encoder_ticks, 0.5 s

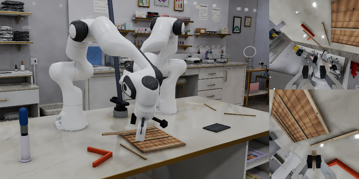R joints 0 32 9 106 11 69 -48, 592 -239 112, -48 19 -86, 65 -59 -49, 7. L joints 38 19 18 131 2 -14 33, 434 -175 233, 35 -61 -71, 39 79 -48, 24. Camera 1574 -923 509, -82 54 -17, 55 84 1
2051,2414,2146,3253,2173,2835,1498,7,2477,2268,2249,3538,2068,1892,2429,24

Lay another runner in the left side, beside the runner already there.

2033,2640,2170,2873,2276,3119,1637,0,2338,2443,2355,3367,2177,1914,2619,24
